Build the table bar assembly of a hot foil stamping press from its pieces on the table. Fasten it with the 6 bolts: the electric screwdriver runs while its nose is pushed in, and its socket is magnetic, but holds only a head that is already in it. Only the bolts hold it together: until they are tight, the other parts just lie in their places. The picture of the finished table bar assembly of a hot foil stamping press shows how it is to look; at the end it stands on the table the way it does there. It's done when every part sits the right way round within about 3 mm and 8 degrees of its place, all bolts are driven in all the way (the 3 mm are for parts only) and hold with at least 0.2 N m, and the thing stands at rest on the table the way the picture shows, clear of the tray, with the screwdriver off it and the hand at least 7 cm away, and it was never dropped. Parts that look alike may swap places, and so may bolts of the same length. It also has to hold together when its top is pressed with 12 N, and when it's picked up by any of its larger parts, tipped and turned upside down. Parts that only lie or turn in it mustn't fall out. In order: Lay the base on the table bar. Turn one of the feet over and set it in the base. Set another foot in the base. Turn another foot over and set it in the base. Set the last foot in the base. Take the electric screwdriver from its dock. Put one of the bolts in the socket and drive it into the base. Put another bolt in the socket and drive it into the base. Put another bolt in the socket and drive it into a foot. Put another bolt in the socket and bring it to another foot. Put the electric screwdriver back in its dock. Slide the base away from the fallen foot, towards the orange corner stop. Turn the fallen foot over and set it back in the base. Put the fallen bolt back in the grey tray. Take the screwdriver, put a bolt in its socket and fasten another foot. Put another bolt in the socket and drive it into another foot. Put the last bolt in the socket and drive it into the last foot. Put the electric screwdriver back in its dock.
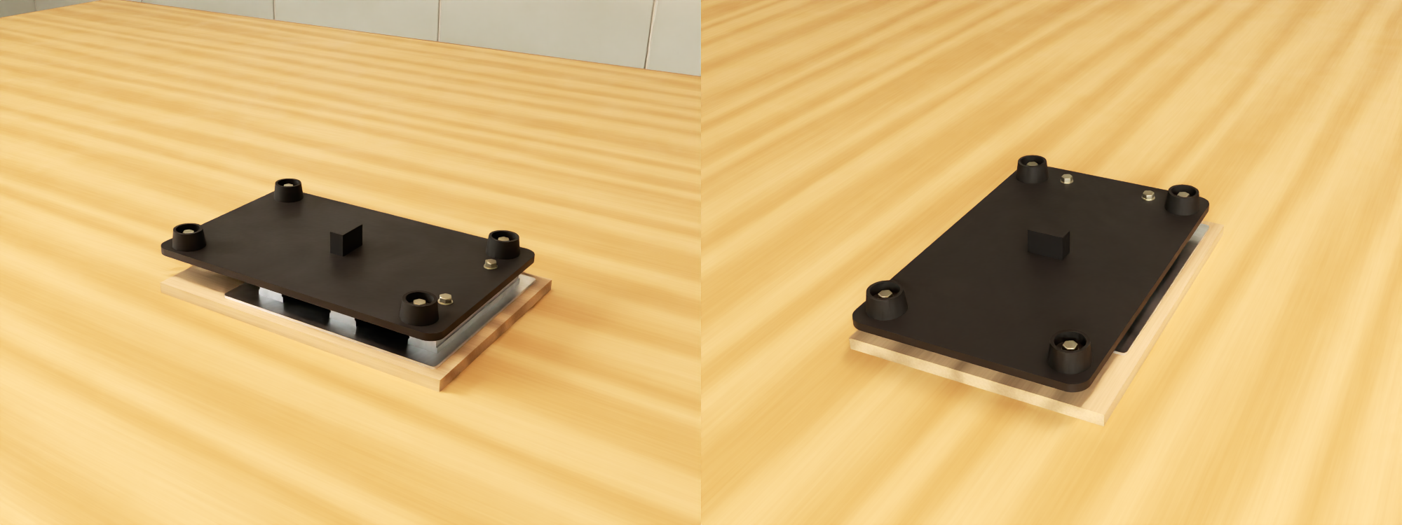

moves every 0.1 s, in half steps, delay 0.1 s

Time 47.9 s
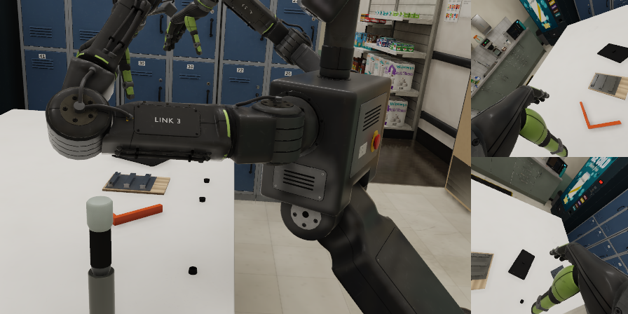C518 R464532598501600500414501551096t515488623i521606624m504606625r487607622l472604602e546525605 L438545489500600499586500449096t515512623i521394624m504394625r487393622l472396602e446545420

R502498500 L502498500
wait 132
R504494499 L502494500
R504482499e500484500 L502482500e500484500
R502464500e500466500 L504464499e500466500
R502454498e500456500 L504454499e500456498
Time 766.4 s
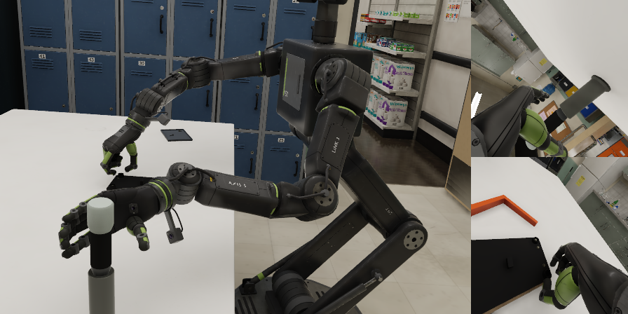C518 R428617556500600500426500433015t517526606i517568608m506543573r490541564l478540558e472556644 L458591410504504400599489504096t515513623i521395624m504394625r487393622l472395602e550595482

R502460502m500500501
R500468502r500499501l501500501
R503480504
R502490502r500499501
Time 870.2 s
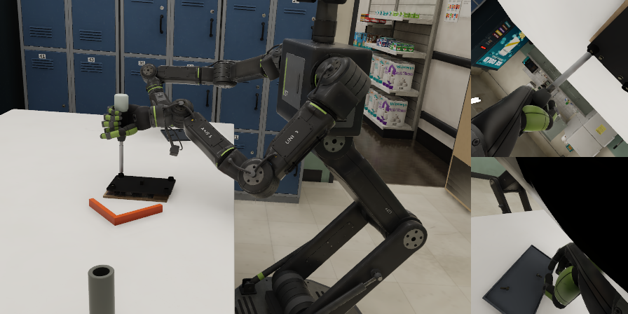C518 R445615682515598508546500411000t518536606i519558608m506543574r490540566l479539559e496563695 L418583544431504428571482432000t535437603i520463569m505464569r491469566l479471564e524600519

hold
Lr500489484
hold
Ll499488483
Li502493489
Ll500488483
Lr499489484l499488483
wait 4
Li501492490
hold
hold
hold
Lr498489484
Li501493489
hold
hold
hold
Lr499489484l498489483
hold
hold
hold
Lm500491485
hold
hold
R504500499 L504490499l499488483
R506510501 L504474499i500493489
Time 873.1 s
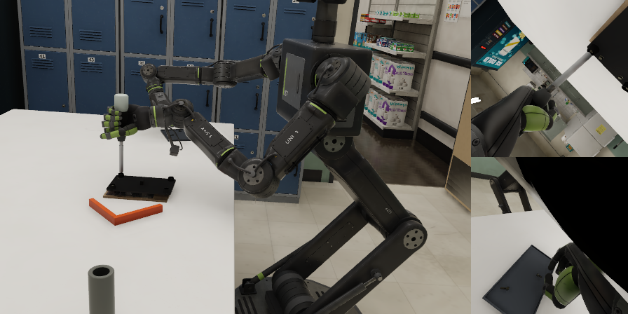C518 R445615682515598508546500411000t518536606i519558608m506543574r490540566l479539559e496563695 L418583544431504428571482432000t535437603i520463569m505464569r491469566l478471564e524600519

R508520501500498500500 L505458505e478478489
R508526501500496500500 L515448520502504500500e474472486
R508526499500496502500 L525442535502506500500
R508520499 L533440550502506498500i501493489
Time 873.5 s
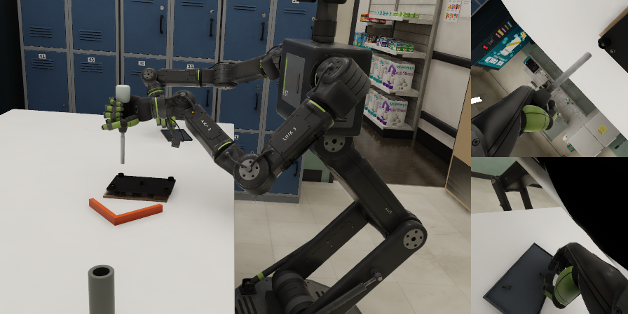C518 R446620683515598508547500412000t518536606i519558608m506543574r490540566l479539559e496565694 L419575546430504428570482431000t535437603i519463569m505464569r491469566l478471564e520596517

R506514499500498500500 L539438561502508498500m500491486r500489484
R504512499 L542436565502508500500
R504510497 L544438564502508500500
L546440566502508500500e465468525
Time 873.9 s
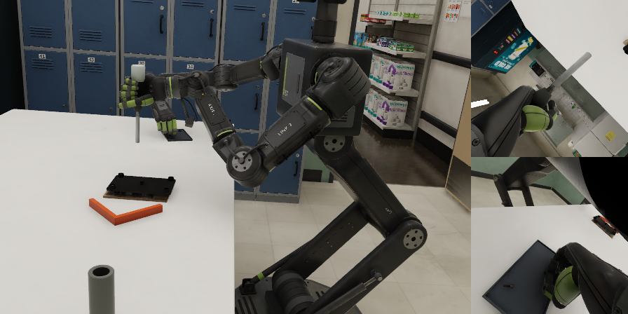C518 R446624683515598508549500413000t518536606i519558608m506543574r490540566l479539559e496566694 L427563559426505433566482427000t535437603i520463569m505464569r491469566l478471564e516593523

L546444568502508500500r499489484e453446509
L544450568502508498500e448432505
L544458566502508498500e453428509
L539464559502506498500i502493489e459432512
